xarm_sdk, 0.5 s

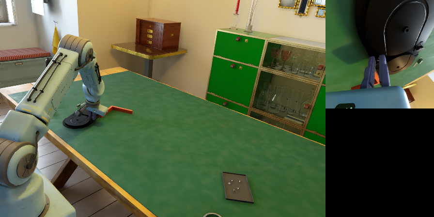R 554 390 24, 9 30 -95, -47 85 23, 10. Base. Camera -88 -647 640, 69 60 -42, 68 -73 8
arm.set_servo_cartesian([553.9, 390.3, 24.3, 166.6, 12.8, -154.1])
arm.set_gripper_position(119)
base.move(0.0, 0.0, 0.0)

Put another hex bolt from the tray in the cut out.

arm.set_servo_cartesian([552.9, 391.1, 30.6, 166.7, 12.8, -154.1])
